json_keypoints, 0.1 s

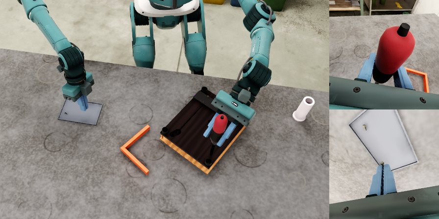R 497 -363 823, 24 1 -97, -81 55 -20, 2. L 765 38 1014, 61 -61 -50, -70 -71 1, 34. Base. Camera 1181 -144 1830, -54 6 -84, 10 100 0
{"right": {"points": [467.5, -364.8, 938.9, 505.6, -369.1, 824.7, 487.8, -357.2, 820.4]}, "left": {"points": [691.3, 111.2, 1074.1, 745.8, 18.6, 1014.1, 783.8, 56.9, 1013.9]}, "base": [0.0, 0.0, 0.000]}

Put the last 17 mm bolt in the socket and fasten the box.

{"right": {"points": [473.1, -301.5, 942.8, 520.6, -316.8, 833.2, 502.6, -310.0, 826.4]}, "left": {"points": [690.9, 111.2, 1075.1, 753.9, 27.3, 1015.0, 775.0, 48.5, 1014.9]}, "base": [-0.1, 0.0, 0.000]}
